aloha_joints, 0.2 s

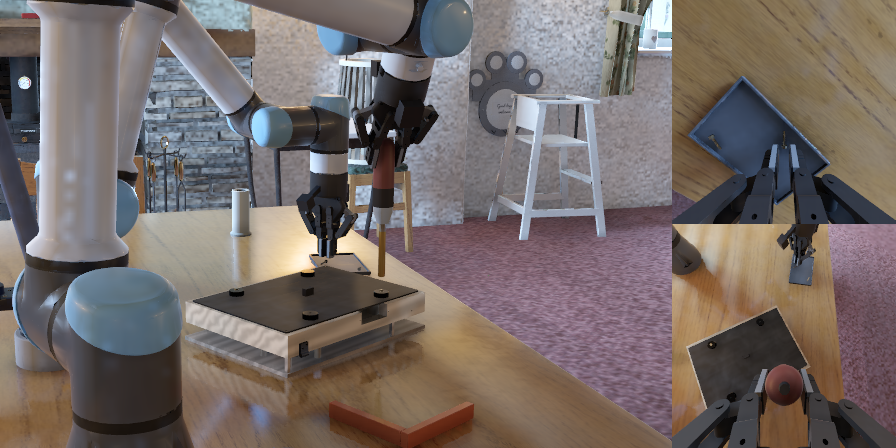R joints 17 3 101 112 64 -72, 503 -34 296, 0 47 -88, 100 2 1, 33. L joints -14 16 122 138 90 -155, 556 404 40, -1 0 -100, -63 78 1, 11. Camera -56 -1439 525, 32 92 -22, 95 -32 2
[-0.242, 0.278, 2.130, 2.406, 1.574, -2.701, 0.13, 0.294, 0.059, 1.755, 1.963, 1.109, -1.262, 0.38]

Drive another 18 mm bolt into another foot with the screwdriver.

[-0.242, 0.278, 2.130, 2.406, 1.574, -2.701, 0.13, 0.293, 0.058, 1.751, 1.958, 1.107, -1.263, 0.27]
